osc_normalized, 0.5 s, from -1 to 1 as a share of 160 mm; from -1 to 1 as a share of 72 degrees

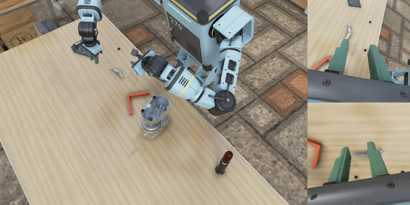R 538 -196 236, 2 1 -100, 17 -98 0, 28. L 428 50 375, -3 -82 -57, -96 -14 25, 32. Base. Camera 888 799 1327, -33 -44 -83, -80 60 0

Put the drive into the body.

[0.000, 0.000, 0.000, 0.000, 0.000, 0.000, 0.48, 0.000, 0.000, 0.000, 0.000, 0.000, 0.000, 0.41, 0.038, -0.349, 0.000]
